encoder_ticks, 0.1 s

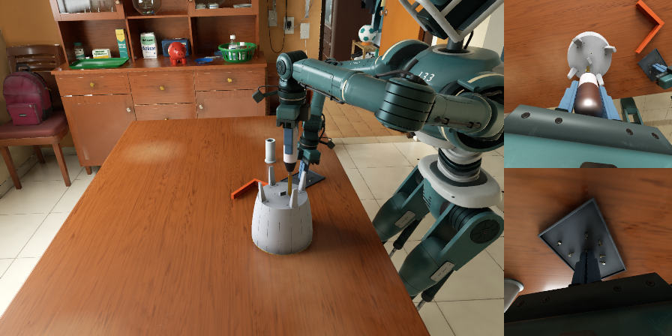R joints 73 52 -106 117 -122 64 -126, 386 -193 16, 14 5 -99, -34 94 0, 2. L joints 109 32 -98 93 -73 93 37, 474 127 297, -1 0 -100, -38 -92 0, 36. Torso joints 386. Base. Camera 595 1004 716, -2 -88 -48, -100 3 -3
2875,2637,847,3377,665,2780,616,2,3293,2412,937,3102,1216,3101,2471,36,386,0,0,2048

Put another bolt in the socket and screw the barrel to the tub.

2889,2642,856,3391,680,2797,620,0,3294,2413,938,3102,1217,3102,2472,0,386,0,0,2048
